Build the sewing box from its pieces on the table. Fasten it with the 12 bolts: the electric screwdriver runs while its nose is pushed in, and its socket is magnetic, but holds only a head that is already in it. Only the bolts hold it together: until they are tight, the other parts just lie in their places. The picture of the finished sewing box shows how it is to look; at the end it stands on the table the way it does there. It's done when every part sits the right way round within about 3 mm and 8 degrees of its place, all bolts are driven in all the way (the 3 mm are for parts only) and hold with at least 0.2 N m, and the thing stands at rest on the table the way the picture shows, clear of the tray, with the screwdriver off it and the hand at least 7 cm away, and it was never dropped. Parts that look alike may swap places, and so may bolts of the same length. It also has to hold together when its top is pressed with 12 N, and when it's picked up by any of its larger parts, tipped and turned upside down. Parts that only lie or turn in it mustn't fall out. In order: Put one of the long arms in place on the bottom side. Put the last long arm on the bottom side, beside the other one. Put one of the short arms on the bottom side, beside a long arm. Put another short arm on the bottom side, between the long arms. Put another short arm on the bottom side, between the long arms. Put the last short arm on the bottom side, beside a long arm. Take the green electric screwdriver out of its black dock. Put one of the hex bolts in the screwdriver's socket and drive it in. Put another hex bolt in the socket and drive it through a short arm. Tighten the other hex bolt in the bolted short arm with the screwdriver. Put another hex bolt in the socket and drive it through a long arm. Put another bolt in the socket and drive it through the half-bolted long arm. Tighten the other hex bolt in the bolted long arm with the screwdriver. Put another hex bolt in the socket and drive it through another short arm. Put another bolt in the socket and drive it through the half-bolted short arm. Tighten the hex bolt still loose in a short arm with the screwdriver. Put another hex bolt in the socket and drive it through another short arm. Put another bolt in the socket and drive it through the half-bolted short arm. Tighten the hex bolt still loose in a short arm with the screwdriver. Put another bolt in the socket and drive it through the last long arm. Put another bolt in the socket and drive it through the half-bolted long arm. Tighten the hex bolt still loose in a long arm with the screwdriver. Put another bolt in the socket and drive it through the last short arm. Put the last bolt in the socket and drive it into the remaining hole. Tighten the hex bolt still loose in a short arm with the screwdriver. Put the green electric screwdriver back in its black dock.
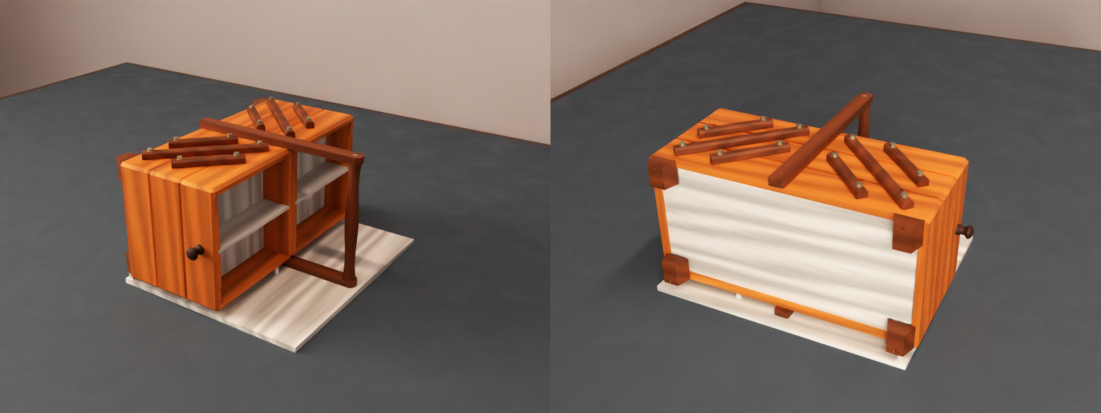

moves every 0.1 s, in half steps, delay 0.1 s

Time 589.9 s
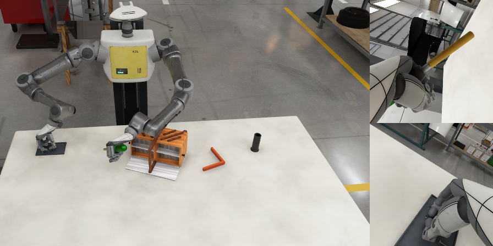C536 R329829621515597483404510475000t518540622i519562624m507547580r489544572e287770701 L434784553495574433586538535000t522436615i522459573m506461573r490464567e510748664

hold
R502498502
hold
hold
Lm500491489
R500498502 Lr498490492
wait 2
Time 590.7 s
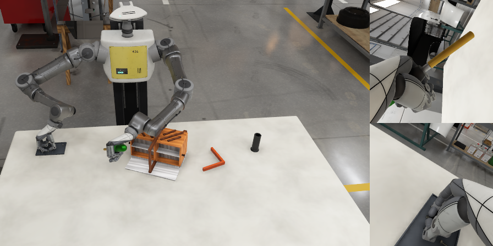C536 R329829621515597483404510475000t518540622i519562624m507547580r489544572e287770701 L434784553495574433586538535000t522436615i522459573m506461573r489464567e510748664

hold
R502498504
Rt500502500i500497500
R500498502t501505500i501494500 Lr499490491
Rt501505500i501494499
R502498502t500502500i500498499
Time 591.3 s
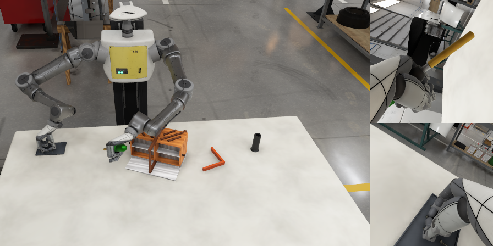C536 R329829622515597483404510475000t518543623i520557625m507547580r489544572e287770702 L434784553495574433586538535000t522436615i522459573m506461573r489464567e510748664

Rt501505498i501495497m500500498r500500498
R502498502i501494497m500500496r500500497 Lr500489492
Rr500500497
Rm500500497r500500497
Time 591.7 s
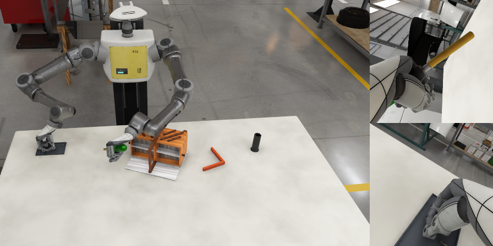C536 R329829622515597483404510475000t519544622i520557624m507547577r489544569e287770702 L434784553495574433586538535000t522436615i522459573m506461573r490464567e510748664

Rm500500497r500500497 Lm501491489
Ri500496498m500500497r500500497
Rm500500497r500501497
Rt500503499 Lm500491489
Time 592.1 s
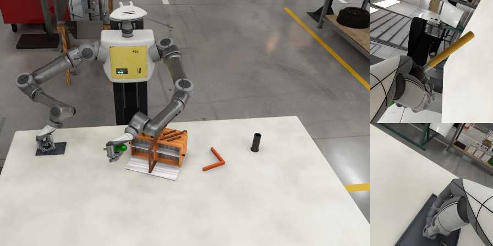C536 R329829622515597483404510475000t519544622i519556624m507547574r489544566e287770702 L434784553495574433586538535000t522436615i522459573m506461573r490464567e510748664

hold
Ri500497498m500500501r500500501
hold
hold
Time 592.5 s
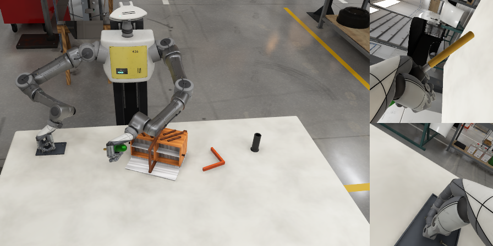C536 R329829622515597483404510475000t519544622i519557624m507547573r489544565e287770702 L434784553495574433586538535000t522436615i522459573m506461573r490464567e510748664

Ri500497499r500500501 Lr498490491
Rm500500501
R500494502
R500490502
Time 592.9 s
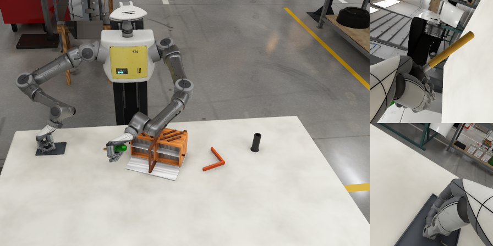C536 R329829622515597483404510475000t519544622i519557624m507547574r489544566e287770702 L434784553495574433586538535000t522436615i522459573m506461573r490464567e510748664

R500486502
R502486502 Lm499491489
R502486502
R502490502
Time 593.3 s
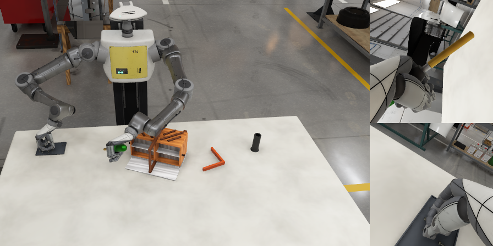C536 R329827621515597483404510475000t519544622i519557624m507547574r489545566e287769701 L434784553495574433586538535000t522436615i522459573m506461573r490464567e510748664

hold
Rr500500501 Lm500491489r500490492
Rm499500501
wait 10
Lm501491489r499490492
hold
hold
hold
Lm500491489
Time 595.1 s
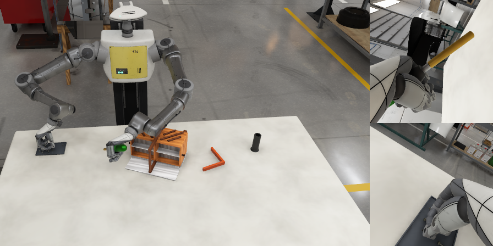C536 R329827621515597483404510475000t519544622i519557624m507547575r489545567e287769701 L434784553495574433586538535000t522436615i521459573m505461573r489464567e510748664

hold
hold
hold
hold
hold
hold
Lm499491489r498490491
hold
Li500492489
hold
Lm500491489
hold
hold
Lr500489492
hold
hold
hold
hold
Li501492488
Lm501491489
hold
Lr499490491
hold
hold
Lm500491489
hold
hold
hold
hold
hold
hold
Lm499491489
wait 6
Lm500491489
Lr498490492
hold
hold
hold
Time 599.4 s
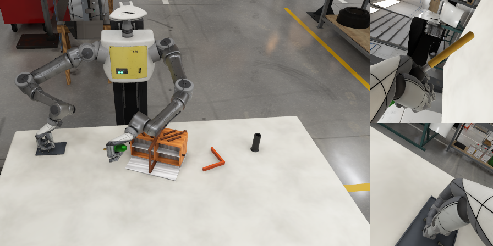C536 R329827621515597483404510475000t519544622i519557624m507547575r489545567e287769701 L434784553495574433586538535000t522436615i522459573m506461573r490464567e510748664

hold
Lr499490492
hold
Lm501491489
Lr500490491
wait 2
R502496502
R502492504
R502488506 Lm500491489
R503486508
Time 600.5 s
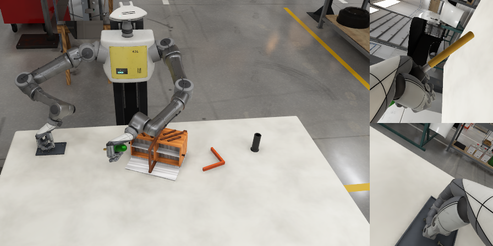C536 R329826622515597483404510475000t519544622i519557624m507547575r489545567e287768701 L434784553495574433586538535000t522436615i522459573m506461573r490464567e510748664

R507488520t500500499i500500499m500500502r500499501
R510492529t499496500i499504500r500499503
R508498525500500502500t499494500i499506500m500501504r500499504
R507500516m500500502 Lm499491489
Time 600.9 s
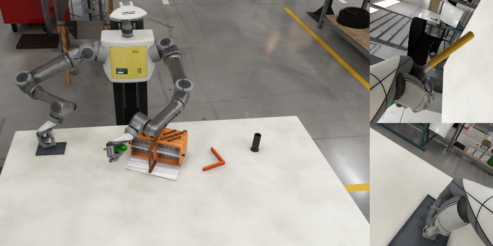C536 R330824626514597482404510475000t518542622i519559624m507547576r489544569e286768703 L434784553495574433586538535000t522436615i522459573m506461573r490464567e510748664

Rm500500502
Rm500500502 Lr499489492
Ri500501500
hold
hold
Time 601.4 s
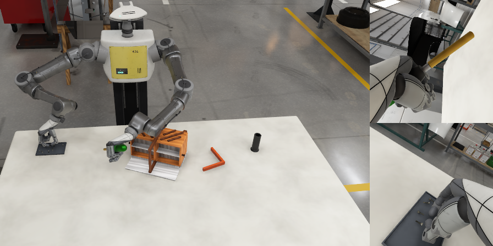C536 R331824627514597483404509475001t518538622i519564624m507547580r489543571e286768703 L434784553495574433586538535000t522436615i522459573m506461573r490464567e510748664

hold
hold
hold
Lm500491489
Lr498490491
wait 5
Lm501491489
Lr499490492
hold
hold
Lr500489492
hold
hold
Lm500491488r499490491
hold
hold
hold
hold
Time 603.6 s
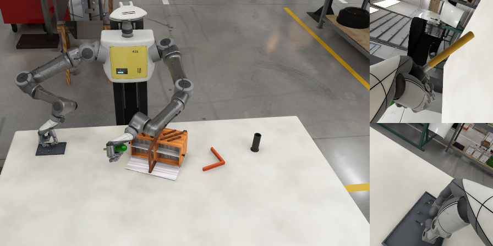C536 R331824627514597483404509475001t518538622i519564624m507547580r489543571e286768703 L434784553495574433586538535000t522436615i522459573m506461573r490464567e510748664

Lm499491489
Li501493487
hold
hold
hold
hold
hold
Lm500491489
Li500492488
hold
hold
hold
Lr498489492
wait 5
Lr499490491
Li501492488
Lm501491489
Lr500489492
hold
hold
Lm500491489
hold
hold
Ri500499500
R500500500t500501500i500498499
R500502496500498500500t500502500i500497499m500500498r500500499
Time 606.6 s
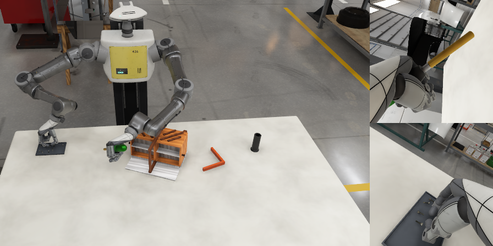C536 R331825627514597483404509475001t518538622i519563624m507547580r489543571e286769703 L434784553495574433586538535000t522436615i522459573m506461573r490464567e510748664

R499504488500494500500m500500497r500501497
R495510478500490500500t500502499m500500497r500500497
R495514478500490500500t500501500i500500501m500500502r500500502 Lm499491489r498490491
R497514488500494500500
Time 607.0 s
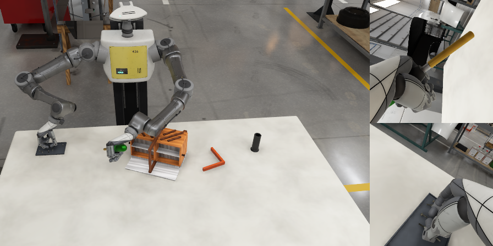C536 R330827622515598484405510470000t518540622i519561623m507547578r489543569e286769702 L434784553495574433586538535000t522436615i522459573m506461573r490464567e510748664

R500510496t500500501
R500504500498498500500
R502500500
Lm500491489
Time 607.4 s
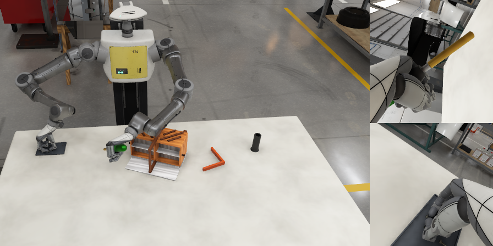C536 R330829621515597484406510468000t518540623i519562624m507547580r489544572e286770703 L434784553495574433586538535000t522436615i522459573m506461573r489464567e510748664

R502498502
hold
Lr500489492
hold
R500498502
hold
R500498504
hold
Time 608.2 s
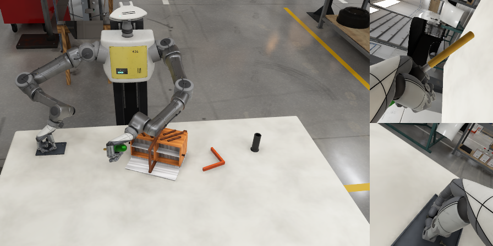C536 R330830621515597484406510468000t518540623i519562624m507547580r489544572e286770703 L434784553495574433586538535000t522436615i522459573m506461573r490464567e510748664

R502498502 Lr499490491
Rt500504500i500496500
R502500502t501506500i501494500
hold
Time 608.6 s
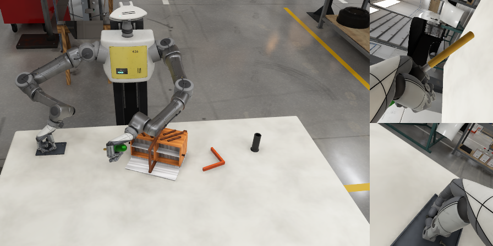C536 R330830621515597484406510468000t519544623i520557624m507547580r489544572e286770703 L434784553495574433586538535000t522436615i522459573m506461573r490464567e510748664

Rt500504499i500497499m500500499r500500499 Lm501491489
Rt500504498i500496498m500500497r500500497
Rm500500496
R500498502t501506498i501495498r500500497 Lm500491489
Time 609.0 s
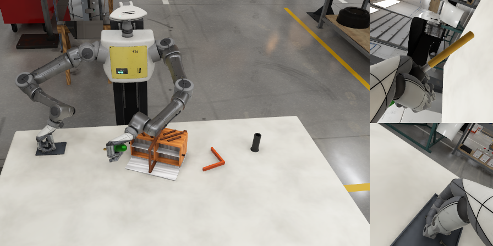C536 R330830621515597484406510468000t519545623i519556624m507547578r489544569e286770703 L434784553495574433586538535000t522436615i522459573m506461573r490464567e510748664

Rm500500497r500500497
Rm500500497r500500497
Rt501505498i501496498m500500497r500500497
Rm500500497r500501498
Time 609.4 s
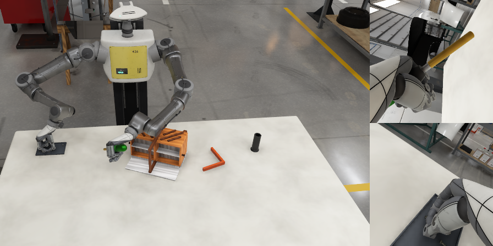C536 R330830621515597484406510468000t519545623i520556624m507547573r489544565e286770703 L434784553495574433586538535000t522436615i522459573m506461573r490464567e510748664

Rt500504498i500497498m500500499
hold
Rm500500501
Rr500500501 Lr498489492
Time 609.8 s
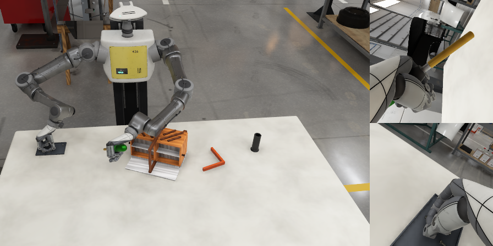C536 R330830621515597484406510468000t519545623i519556624m507547573r489545565e286770703 L434784553495574433586538535000t522436615i522459573m506461573r489464567e510748664

Rm500500501
Lm499491489
Rt500503499m500500501r500500501
hold
R502494500
R506488498498500498500 Lm500491489
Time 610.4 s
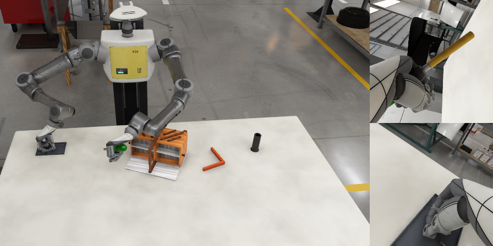C536 R330829621515597484406510468000t519545623i520556624m507547574r489545566e286770703 L434784553495574433586538535000t522436615i522459573m505461573r489464567e510748664

R514480497498498496500m500500501 Lr499490491
R535470490495494490500
R555464484489488483500
R572466479487486477500 Lr500489492
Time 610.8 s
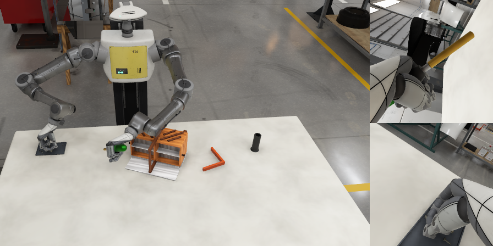C536 R337824618524595480408515463000t519545623i520556624m507547575r489545566e287770701 L434784553495574433586538535000t522436615i522459573m506461573r489464567e510748664

R580470477488484473500
R582474475488482471500e517518483
R582478473488482471500
R584480471488484469500 L500494506
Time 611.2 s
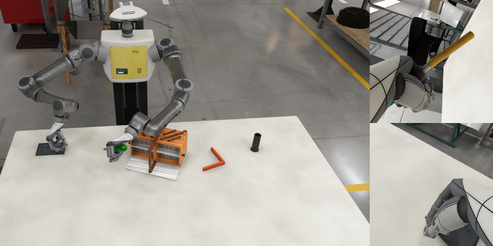C536 R357819612545586477418530450000t519545623i520556624m507547575r489545566e291774698 L434784553495574433586538535000t522436615i522459573m506461573r490464567e510748664

R584478471488484469500 L500490506
R584476471490482469500e528524478 L502484506
R584476471492482469500 L502480506m501491489
R584478471492484469500 L502478506
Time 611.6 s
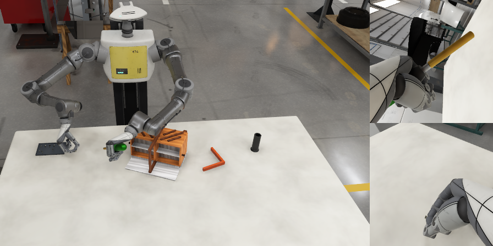C536 R380813604569570480436545437000t519545623i520556624m507547575r489545566e297780694 L433782553495574433586538535000t522436615i522459573m506461573r490464567e510746664

R584480467492484469500 L502474504r499490491
R584482467494484468500 L506468496
R584482469494484468500i500498499e542524471 L515464487m500491489
R578482471496484470500 L524460475i500492489
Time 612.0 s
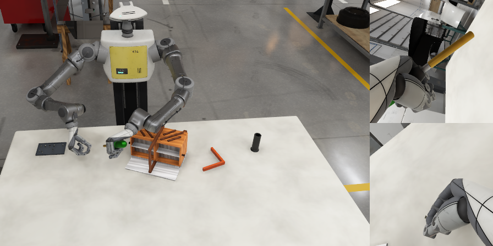C536 R400809597585551487456555429000t519545623i520556624m507547575r489545566e306786688 L436775550495574433586538535000t522436615i522459573m506461573r490464567e509744663

R568484474498486474500t500503499 L528456470
R547488483497490482500t500503499 L522466477
R526492494499496490500t500503499 L513478491498498500500
R510494501t500503499 L506488500
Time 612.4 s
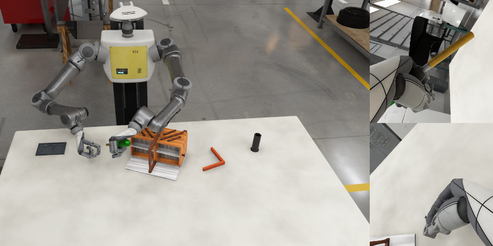C536 R409806594591541493467559426000t519545623i520556624m507547575r489545566e312789684 L439770546495574433586538535000t522436615i521459573m506461573r490464567e506744663

R504496502t500503499
R502498502498500500500t500503499 Lm499491489
Lr498490492
hold
